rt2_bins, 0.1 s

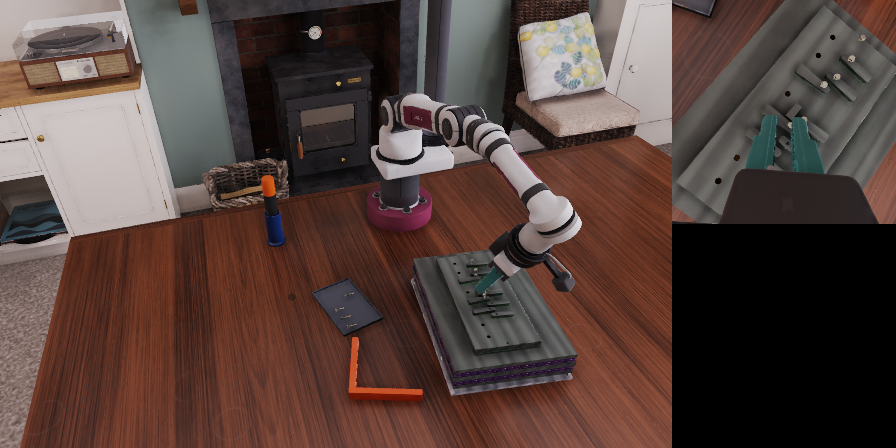R 456 6 901, -45 -12 -88, -44 89 10, 12. Camera 1127 -416 1604, -79 17 -59, 25 97 -5

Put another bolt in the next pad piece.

0 123 115 129 145 135 138 217
